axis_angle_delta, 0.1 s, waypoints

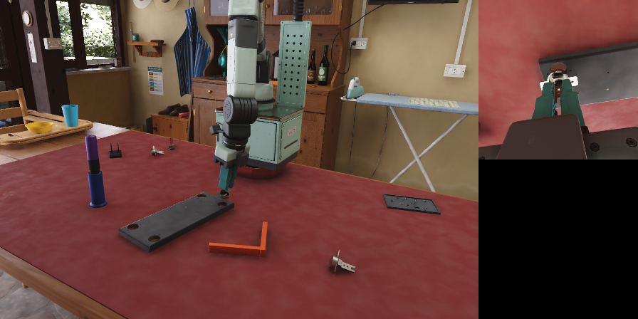R 345 80 846, -3 -20 -98, 99 -14 -1, 12. Camera 1125 572 1240, -82 -47 -33, -51 86 2

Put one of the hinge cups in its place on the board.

position: 0.0 0.0 -0.6; rotation: 0.14 -0.76 -0.63 0.2; gripper: 0.0
